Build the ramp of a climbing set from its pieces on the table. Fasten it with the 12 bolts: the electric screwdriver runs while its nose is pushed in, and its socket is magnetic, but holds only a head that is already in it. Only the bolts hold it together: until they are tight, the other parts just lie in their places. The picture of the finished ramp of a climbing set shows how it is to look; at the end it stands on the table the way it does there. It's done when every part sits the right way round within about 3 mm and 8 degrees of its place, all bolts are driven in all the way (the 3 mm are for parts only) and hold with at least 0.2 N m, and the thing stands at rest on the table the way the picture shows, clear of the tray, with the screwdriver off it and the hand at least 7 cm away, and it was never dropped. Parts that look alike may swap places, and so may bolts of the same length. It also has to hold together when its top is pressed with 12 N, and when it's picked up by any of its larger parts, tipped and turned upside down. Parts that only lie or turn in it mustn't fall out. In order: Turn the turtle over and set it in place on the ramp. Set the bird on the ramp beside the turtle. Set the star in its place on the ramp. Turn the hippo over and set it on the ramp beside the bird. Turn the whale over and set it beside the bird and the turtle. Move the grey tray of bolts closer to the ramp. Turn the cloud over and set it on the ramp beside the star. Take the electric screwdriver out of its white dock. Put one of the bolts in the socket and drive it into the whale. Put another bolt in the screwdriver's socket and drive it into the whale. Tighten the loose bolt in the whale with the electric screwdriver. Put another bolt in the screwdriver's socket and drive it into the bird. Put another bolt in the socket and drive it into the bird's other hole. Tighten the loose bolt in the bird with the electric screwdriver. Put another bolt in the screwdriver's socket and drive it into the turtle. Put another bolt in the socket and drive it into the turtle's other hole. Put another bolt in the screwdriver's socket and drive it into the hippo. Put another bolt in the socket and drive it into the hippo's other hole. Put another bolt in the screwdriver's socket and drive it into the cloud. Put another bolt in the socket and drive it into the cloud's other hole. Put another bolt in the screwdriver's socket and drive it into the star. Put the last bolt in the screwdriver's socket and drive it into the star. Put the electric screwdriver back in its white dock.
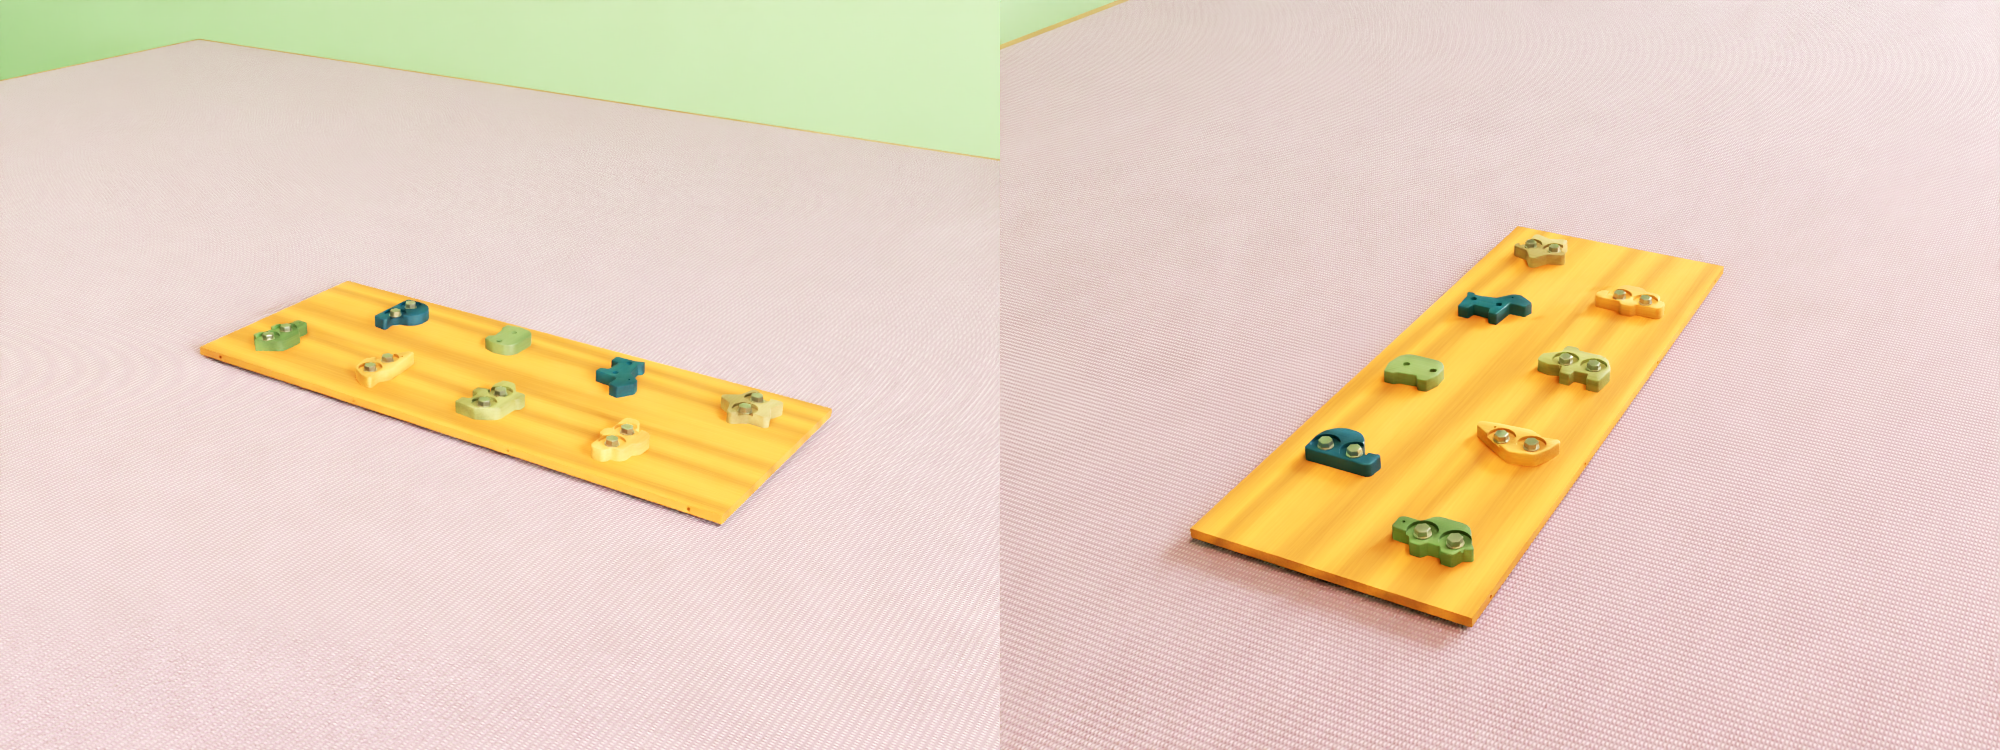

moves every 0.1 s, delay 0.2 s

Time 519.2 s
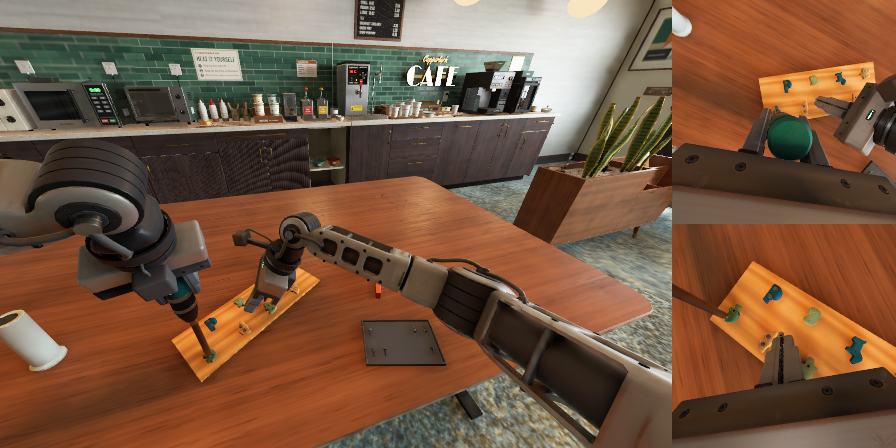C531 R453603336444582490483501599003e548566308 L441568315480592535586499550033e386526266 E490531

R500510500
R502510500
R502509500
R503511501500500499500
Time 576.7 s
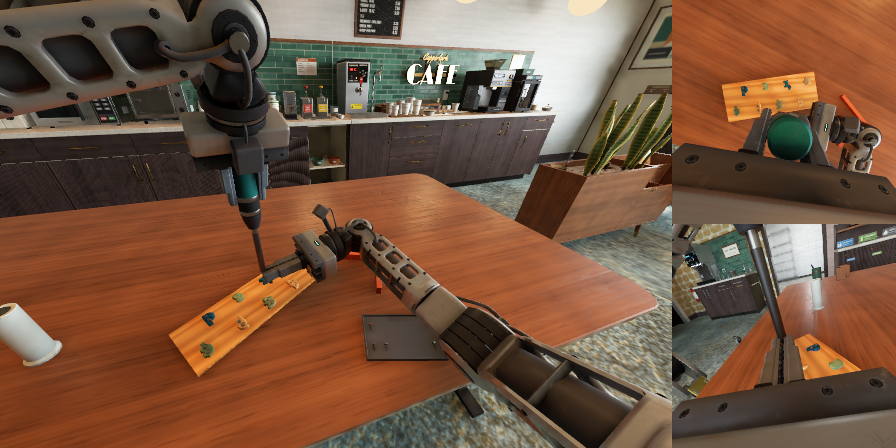C531 R465578334414509450450500587003e551580300 L465538336479591536586500551032e415504281 E490531

hold
hold
hold
hold
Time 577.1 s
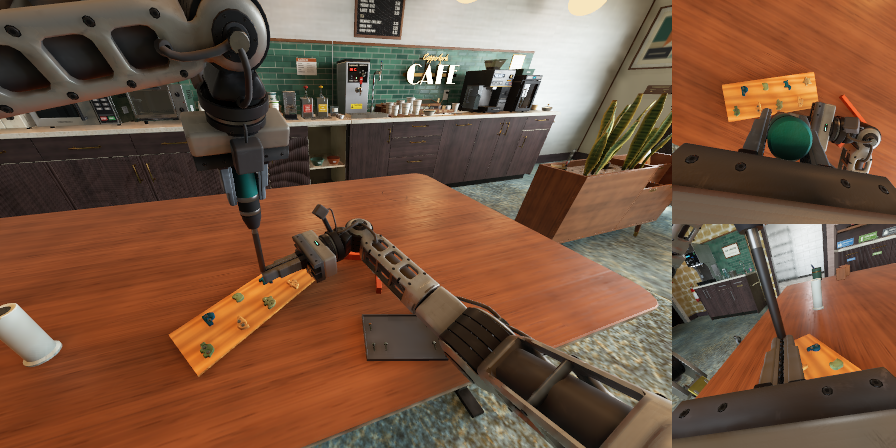C531 R465578334414509450450500587003e551580300 L465538336479591536586500551032e415504281 E490531

hold
hold
hold
hold
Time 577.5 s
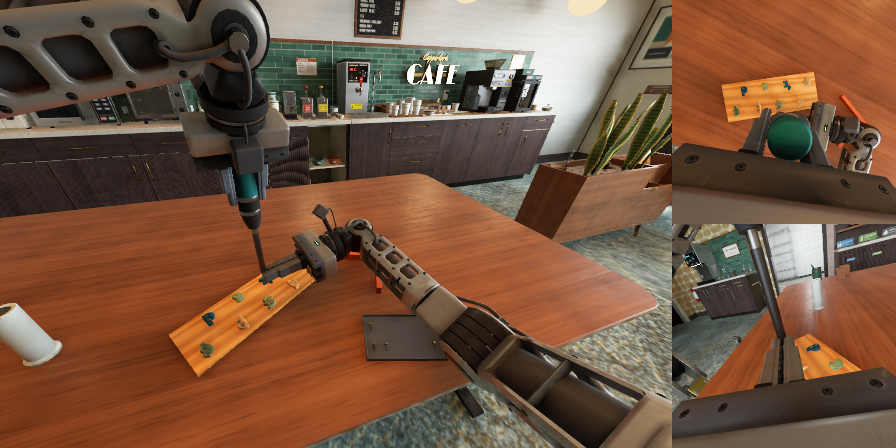C531 R465577334414509450450500587003e551580300 L465538336479591536586500551032e415504281 E490531

hold
hold
hold
hold
